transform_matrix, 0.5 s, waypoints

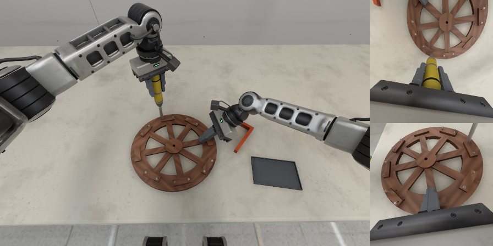R 433 -65 26, -15 66 -74, 97 23 1, 0. L 530 92 174, 0 0 -100, -60 80 0, 30. Base. Head 0 53. Camera 112 0 546, 60 0 -80, 0 -100 0
right matrix: -0.175 0.973 -0.151 0.433 0.715 0.231 0.660 -0.065 0.677 0.007 -0.736 0.026; gripper: 0.000
left matrix: -0.800 -0.600 0.002 0.530 -0.600 0.800 0.001 0.092 -0.002 -0.001 -1.000 0.174; gripper: 0.030
base: 0.000 0.000 0.000
head: 0.001 0.925

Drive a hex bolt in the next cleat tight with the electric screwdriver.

right matrix: -0.171 0.972 -0.158 0.431 0.722 0.233 0.652 -0.065 0.671 -0.003 -0.742 0.019
left matrix: -0.800 -0.601 0.000 0.530 -0.601 0.800 0.000 0.093 0.000 0.000 -1.000 0.165; gripper: 0.020
head: 0.000 0.925
